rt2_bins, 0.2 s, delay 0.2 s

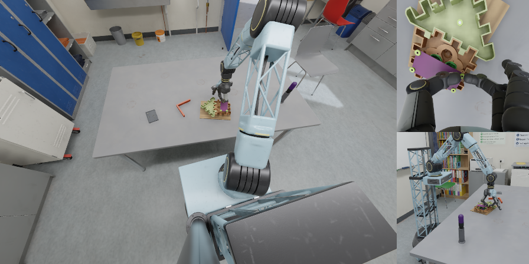R 685 -195 59, -7 3 -100, 100 6 -7, 4, tips 0 -16 158, 30 95 176, 0 11 160, -30 108 170. Base. Camera 3 186 885, 47 -13 -88, -26 -96 0

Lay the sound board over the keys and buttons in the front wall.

0 128 127 124 131 128 129 255 128 128 128 128 128 128 128 128 128 128 128 128 128 128 128
